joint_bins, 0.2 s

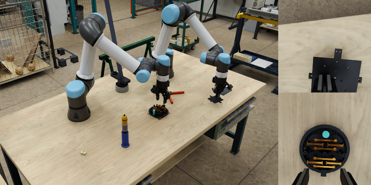R joints 37 15 111 125 91 125, 402 -1 106, -1 -1 -100, -100 -3 1, 53. L joints -9 17 114 132 90 -15, 598 365 72, 1 0 -100, -12 -99 0, 4. Camera 1393 -1133 1067, -62 59 -52, 68 73 0

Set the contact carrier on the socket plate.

116 111 143 124 128 87 107 134 114 121 107 129 150 0
